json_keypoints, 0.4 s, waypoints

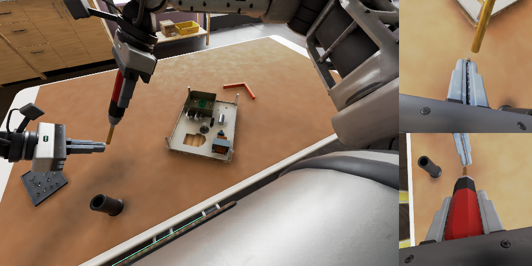R 417 25 1035, -6 57 -82, 100 10 -1, 31. L 411 145 901, 6 -73 -68, -100 -9 0, 2. Base. Head -25 54. Camera 107 -31 1249, 53 -25 -81, -42 -91 0
{"right": {"points": [424.4, -43.6, 1132.8, 391.6, 22.6, 1034.9, 442.2, 27.6, 1034.5]}, "left": {"points": [403.1, 232.5, 983.0, 399.8, 144.1, 901.2, 421.5, 146.0, 901.1]}, "base": [0.0, 0.0, 0.000], "head": [-0.437, 0.944]}

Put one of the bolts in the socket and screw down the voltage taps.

{"right": {"points": [423.7, -43.8, 1134.8, 405.8, 23.7, 1036.7, 426.0, 25.7, 1036.4]}, "left": {"points": [401.3, 228.4, 983.6, 398.8, 140.0, 901.8, 419.1, 141.9, 901.7]}, "base": [-0.4, 0.0, 0.001], "head": [-0.435, 0.944]}
